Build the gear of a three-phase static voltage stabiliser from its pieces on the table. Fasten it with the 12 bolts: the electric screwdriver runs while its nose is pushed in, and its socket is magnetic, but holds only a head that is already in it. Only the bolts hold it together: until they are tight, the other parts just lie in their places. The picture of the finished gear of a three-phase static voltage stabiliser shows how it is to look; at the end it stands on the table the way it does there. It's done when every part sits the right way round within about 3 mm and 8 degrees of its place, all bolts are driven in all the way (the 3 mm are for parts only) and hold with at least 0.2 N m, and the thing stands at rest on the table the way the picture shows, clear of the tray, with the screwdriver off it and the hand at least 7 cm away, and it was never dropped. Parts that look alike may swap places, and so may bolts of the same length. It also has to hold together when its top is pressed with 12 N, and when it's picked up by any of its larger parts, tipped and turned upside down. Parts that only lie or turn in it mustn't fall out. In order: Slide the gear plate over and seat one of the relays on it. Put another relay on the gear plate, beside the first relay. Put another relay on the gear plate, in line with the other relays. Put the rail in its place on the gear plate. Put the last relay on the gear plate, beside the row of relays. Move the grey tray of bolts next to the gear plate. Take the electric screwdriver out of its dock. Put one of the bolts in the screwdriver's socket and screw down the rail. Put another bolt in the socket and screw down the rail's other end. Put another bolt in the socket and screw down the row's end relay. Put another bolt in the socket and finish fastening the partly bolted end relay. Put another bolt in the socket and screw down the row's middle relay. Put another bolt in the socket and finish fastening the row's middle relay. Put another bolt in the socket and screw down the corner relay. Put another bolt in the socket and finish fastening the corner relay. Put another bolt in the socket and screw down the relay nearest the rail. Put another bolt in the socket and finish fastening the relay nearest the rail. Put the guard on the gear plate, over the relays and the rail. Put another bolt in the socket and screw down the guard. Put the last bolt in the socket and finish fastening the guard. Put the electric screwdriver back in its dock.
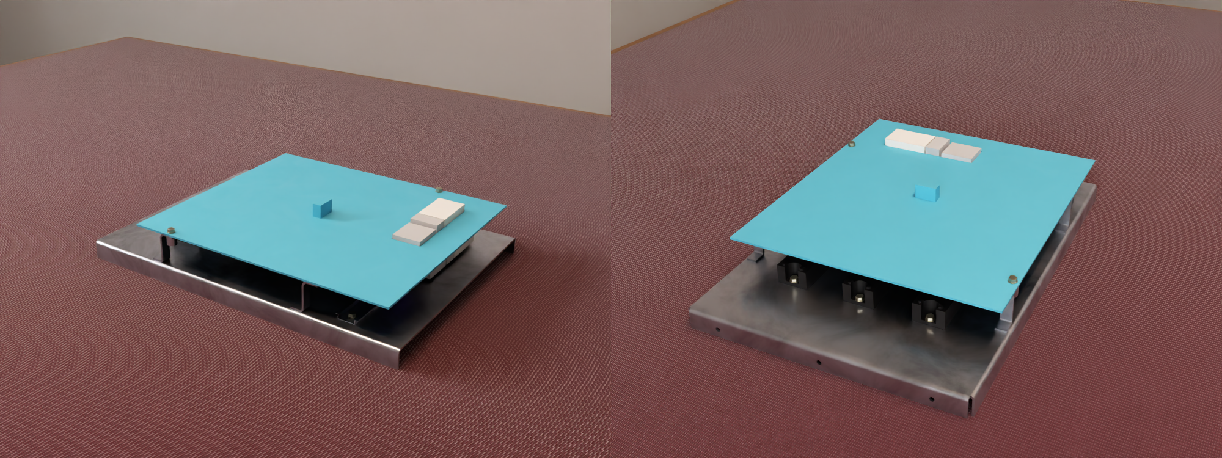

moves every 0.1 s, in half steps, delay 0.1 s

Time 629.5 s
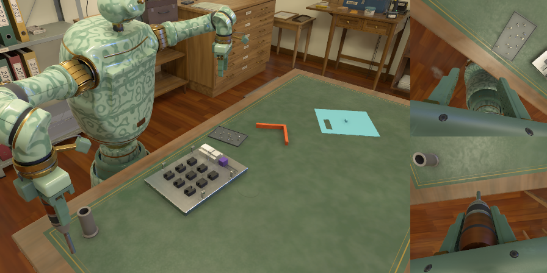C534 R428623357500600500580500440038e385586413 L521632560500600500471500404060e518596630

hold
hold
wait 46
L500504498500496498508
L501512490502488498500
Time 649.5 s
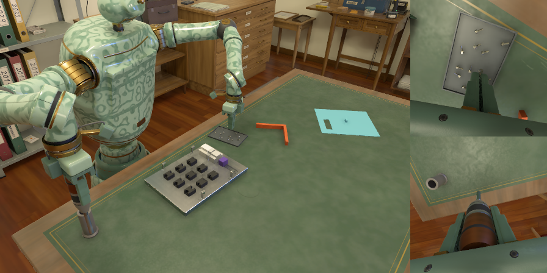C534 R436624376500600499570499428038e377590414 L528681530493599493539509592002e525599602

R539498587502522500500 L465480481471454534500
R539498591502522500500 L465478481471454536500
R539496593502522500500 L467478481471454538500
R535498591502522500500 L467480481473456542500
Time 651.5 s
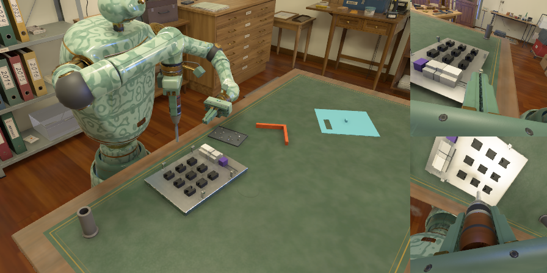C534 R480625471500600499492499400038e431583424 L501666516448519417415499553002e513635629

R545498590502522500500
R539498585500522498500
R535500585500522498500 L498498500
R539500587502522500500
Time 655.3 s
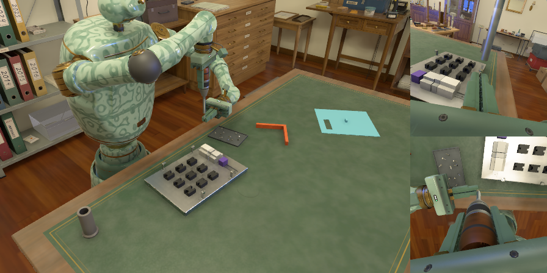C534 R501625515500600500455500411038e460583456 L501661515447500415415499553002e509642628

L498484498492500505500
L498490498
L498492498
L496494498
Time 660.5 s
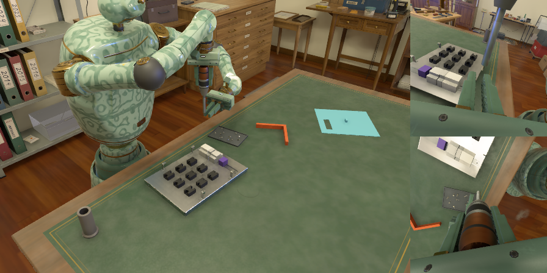C534 R501624516500600500401500510038e462588458 L505659519447520417416500554014e513630632

R496480494500480500500 L521516468511510489494
R497492486500464500500 L516516445513514487500
R495508482500446500500 L511516437515514485500
R495518482500436500500 L505514434513514485500
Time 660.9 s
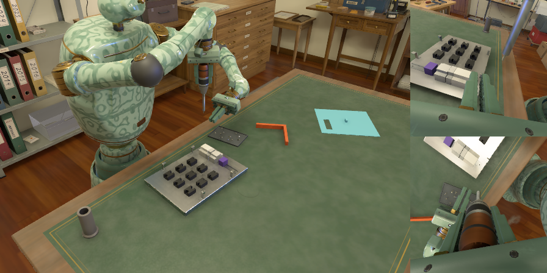C534 R500623514500600500402500482038e461586456 L509663509442532425421502562006e519628617

R496522480500436500500 L499512434513514487500
R496524480500434500500 L491510433513512489500
R494524477500434500500 L487508433511512489500
R492524479500432500500 L481508434509512491500
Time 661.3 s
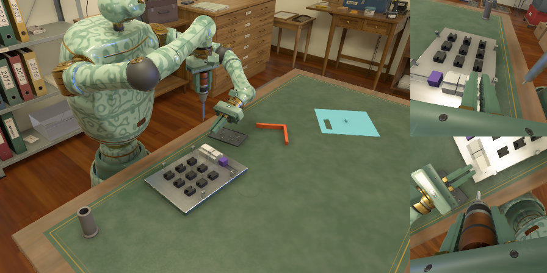C534 R500629509500600500423500436038e459587451 L507666494438544435429503570006e523626598

R494522479500434500500 L477508436509512491500
R494522479500434500500 L475508440509510491500
R494524479500432500500 L471506441507510493500
R493524481500434500500 L469508439506510495500e486486421
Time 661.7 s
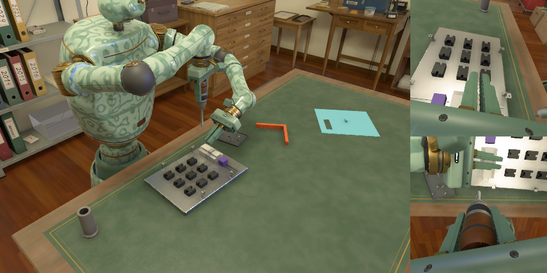C534 R499636504500600500465500406038e456588446 L502668480435551444436502577006e522624580

R493522481500436500500 L469508437506510495500
R495526482500442500500 L469508437507510493500
R495532484500452498500 L467510441506510495500
R495542492500470500500 L468516447506508495500
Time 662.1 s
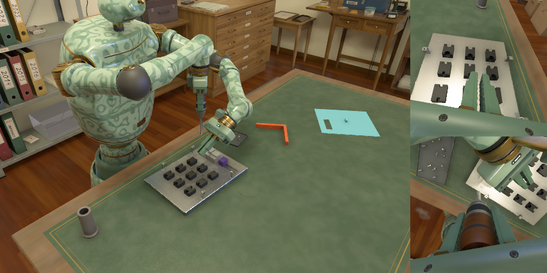C534 R498643500500600500509500400038e454590443 L495670467432556452443500582006e515622561

R498548498500488500500 L472522454504506496500
R500538500 L478530468502504498500
R498524500e500524496 L483540483
R496510500 L487534493
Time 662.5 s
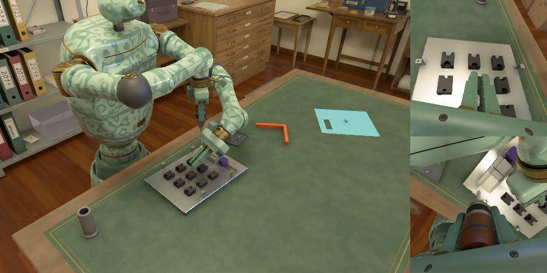C534 R498652500500600500514500401038e454596442 L490677459431558456446499584006e507625550

R498500502 L492520497
L498510500
L498502500
hold
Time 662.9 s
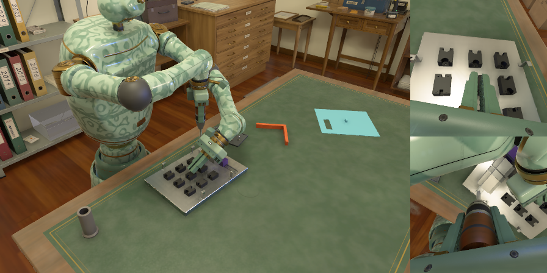C534 R497652500500600500514500401038e454596442 L489680459432558456445499584006e505627549

hold
hold
hold
hold
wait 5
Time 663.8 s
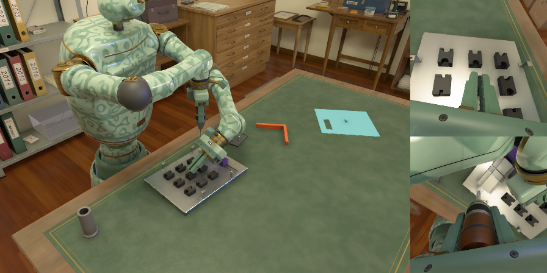C534 R497652500500600500514500401038e454596442 L489680459432558456445499584006e505627549

hold
R496500500
R494502498
R492504497
R496506500
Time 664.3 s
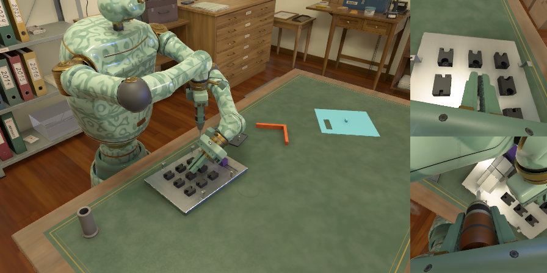C534 R497653499500600500514500401038e454597441 L489680459432558456445499584006e505627549

R498508500
R498508500
R498506500
R500504500
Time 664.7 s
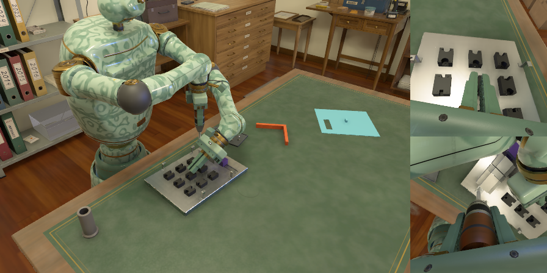C534 R496655499500600500514500401038e454598441 L489680459432558456445499584006e505627549

R500504500
R500504502
R498504502
R498504502
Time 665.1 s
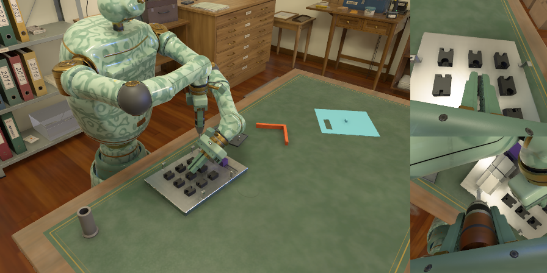C534 R497657499500600500514500401038e454599441 L489680459432558456445499584006e505627549

R498506502
R498496500
R500496500
hold
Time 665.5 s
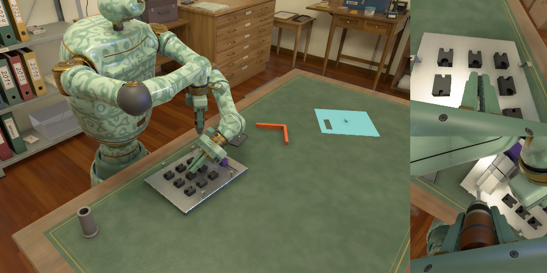C534 R497658499500600500514500401038e454600441 L489680459432558456445499584006e505627549

hold
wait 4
R498500502 L498502500
R498504502 L498506500
R498506502 L500508502
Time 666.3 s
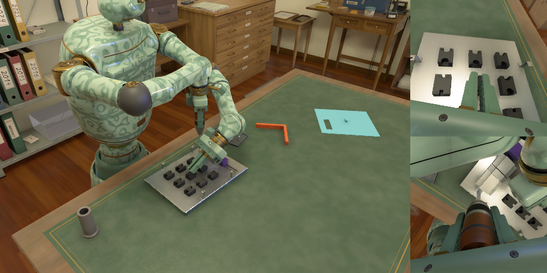C534 R497658499500600499514499401038e454600441 L488681459432558456445499584006e505628549

R500506502 L500508502
R500506502 L500508500
L498510500
R498506500
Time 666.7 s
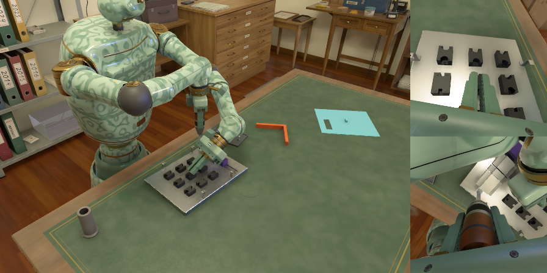C534 R497658499500600499514499401038e454600441 L488682459432558456445500584006e504628548

hold
hold
R500506500
hold
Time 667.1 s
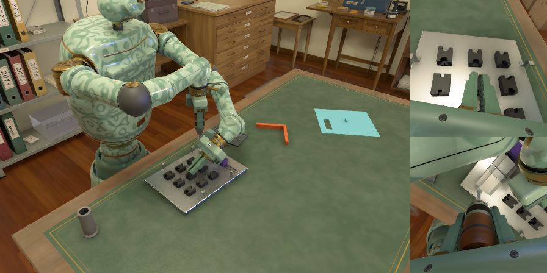C534 R496658499500600499514499401038e454600441 L488682459431557455445500584006e504629548

R500506500
hold
R500506500
hold
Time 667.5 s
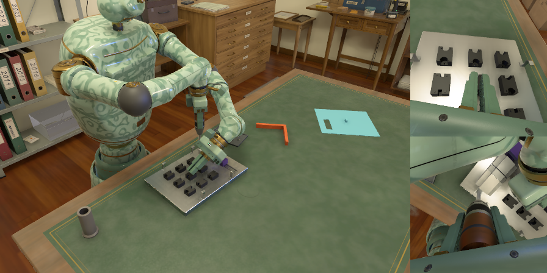C534 R496658499500600499514499401038e454600441 L488682459431557455445500584006e504629548

L502508500
R500508500
hold
L500510502
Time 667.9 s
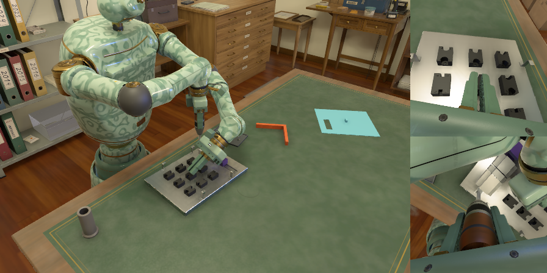C534 R496659499500600499514499401038e454600441 L488682458431558456445500584006e504629548

hold
hold
hold
hold
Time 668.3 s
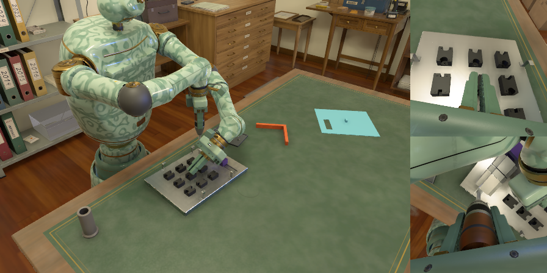C534 R496659499500600499514499401038e454600441 L488682459431558455445500584006e504629548

hold
hold
hold
hold
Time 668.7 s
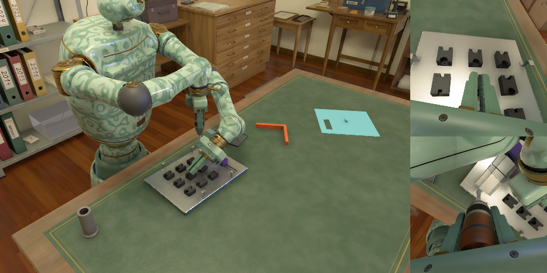C534 R496659499500600499514499401038e454600441 L488682459431558455445500584006e504629548

hold
hold
hold
hold
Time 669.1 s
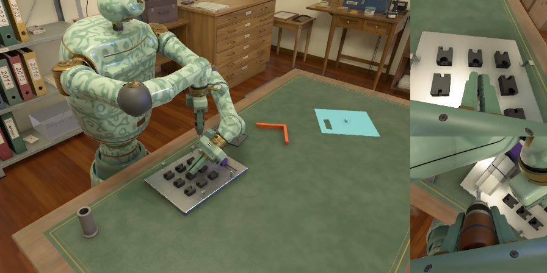C534 R496659499500600499514499401038e454600441 L488682459431557455445500584006e504629548

hold
hold
hold
hold
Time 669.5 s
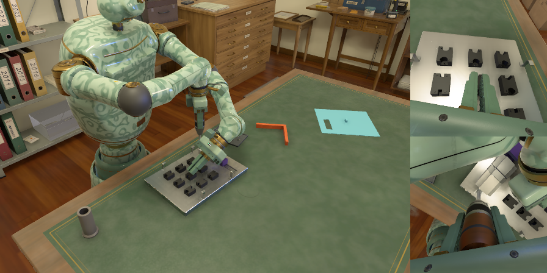C534 R496659499500600499514499401038e454600441 L488682459431557455445500584006e504629548

hold
hold
hold
hold
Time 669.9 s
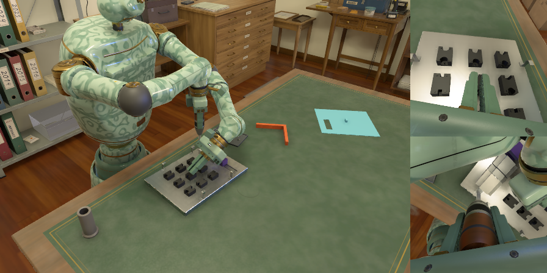C534 R497658499501600499514499401038e454600441 L488682459431557455445500584006e504629548

hold
R500508498 L502508500
hold
hold
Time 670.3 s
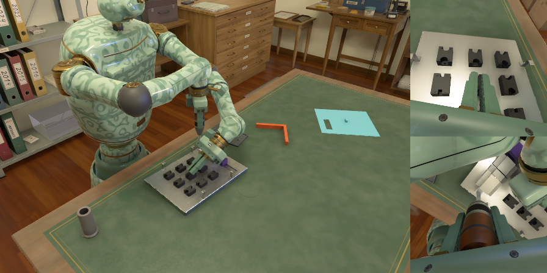C534 R497659499501600500514500401038e454600441 L488682459431558455445500584006e504629548

L500508502
hold
Re500462506 Le492530505
hold
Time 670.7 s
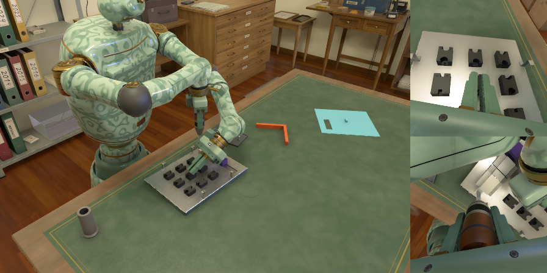C534 R497659499500600500514500401038e454597441 L488682459432558456446500584006e504631549

L502510502
hold
hold
hold
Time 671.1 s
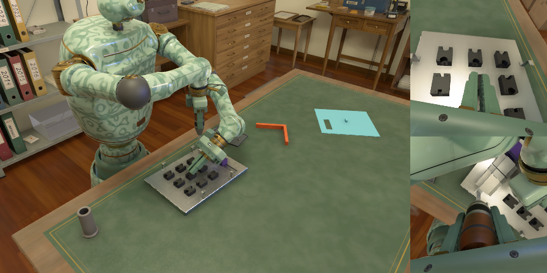C534 R497658499501600500514499401038e454595441 L488682459431558456445500584006e504632549

hold
hold
hold
hold
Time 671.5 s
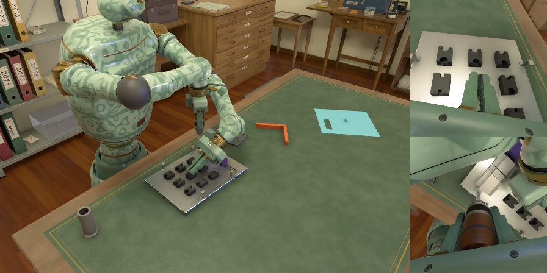C534 R497659499500600500514500401038e454595441 L488682459431558456445500584006e504632549

hold
hold
hold
hold
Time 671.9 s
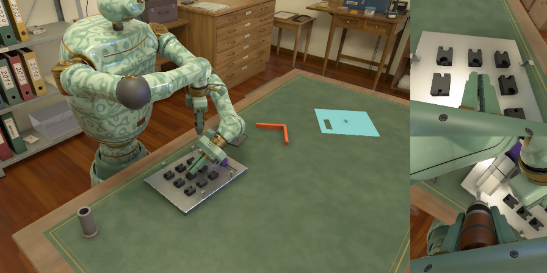C534 R497658499501600499514499401038e454595442 L488682459431558456445500584006e504632549

R498506504
R498506504
hold
hold
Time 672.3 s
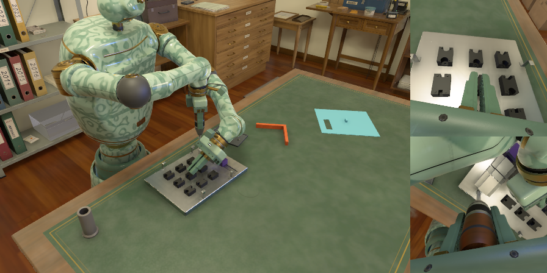C534 R497659499501600498514498401038e454595442 L488682459431558456445500584006e504632549

hold
R498508504
hold
hold
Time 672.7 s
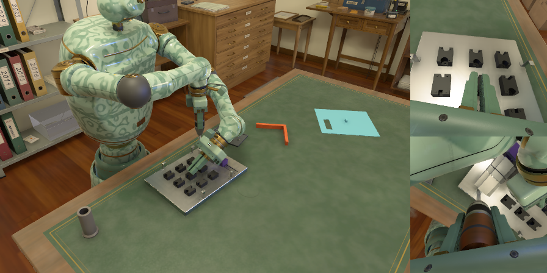C534 R497659499501600498514497401038e454595442 L488682459431558456445500584006e504632549

hold
hold
Re498502498
hold
